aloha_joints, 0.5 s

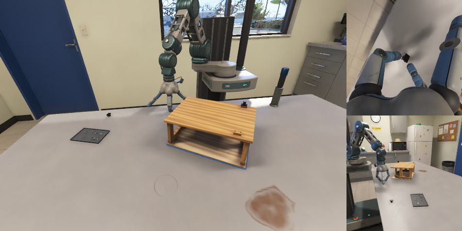R joints 110 -68 29 118 0 33 -34, 261 -385 31, 0 0 -100, 99 -14 0, 28, tips 0 -23 158, 124 0 138, 0 23 158, -124 0 138. Torso joints 552. Base. Camera 1072 -433 448, -86 7 -51, 10 99 -4
[1.917, -1.190, 0.514, 2.058, -0.003, 0.568, -0.591, 0.17, 0.000, -0.023, 0.158, 0.124, 0.000, 0.138, 0.000, 0.023, 0.158, -0.124, 0.000, 0.138, 0.552, 0.000, 0.000, 0.000]

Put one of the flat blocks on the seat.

[1.912, -1.186, 0.547, 2.060, -0.004, 0.534, -0.590, 0.14, 0.000, -0.019, 0.158, 0.124, 0.000, 0.138, 0.000, 0.019, 0.158, -0.124, 0.000, 0.138, 0.552, 0.000, 0.000, 0.000]
